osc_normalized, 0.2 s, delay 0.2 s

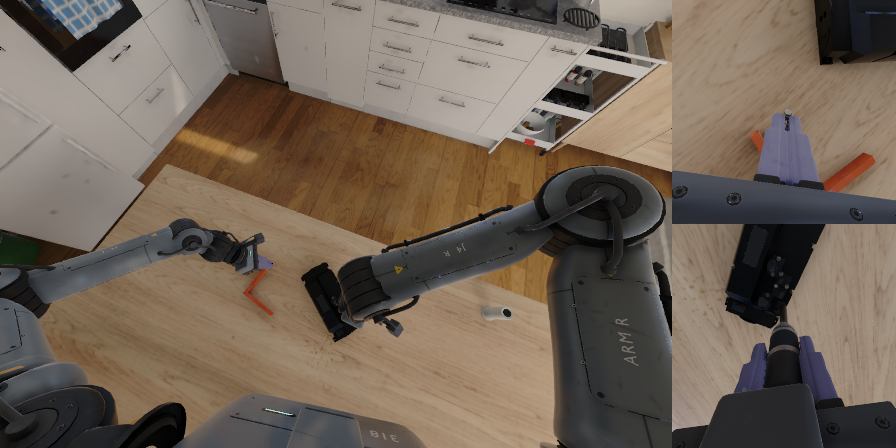R 247 -38 215, -1 -1 -100, 97 -25 -1, 30. L 334 273 81, 3 -44 -90, -90 -41 17, 2. Base. Head 10 68. Camera 216 10 860, 37 7 -93, 18 -98 0

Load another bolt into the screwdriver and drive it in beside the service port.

[0.000, 0.000, 0.000, 0.000, 0.000, 0.000, 0.98, -0.018, -0.269, 0.000, -0.119, -0.081, -0.049, 0.94, 0.000, 0.000, 0.000, 0.000, 0.000]
